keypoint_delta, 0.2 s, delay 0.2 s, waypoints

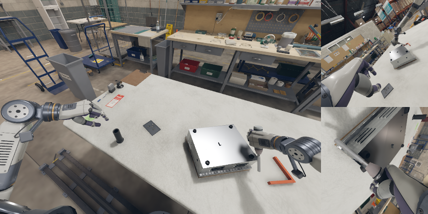R 503 547 335, 51 54 67, -85 46 27, 0, tips 16 41 123, 17 49 125, 6 42 76, -10 39 74, -22 38 71. L -243 380 307, 46 87 18, -81 50 -32, 16, tips 14 -25 124, 16 -68 126, 7 -43 74, -10 -40 66, -22 -39 59. Base. Camera 1467, 0 69 72, 100 0 0

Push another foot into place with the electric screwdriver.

R501501509501498502501498502t509530485i507468481m500501497r500501492l501502488 L501499501494503498502499501t500500500i500500500m500500500r500500500l500500500 B500500500
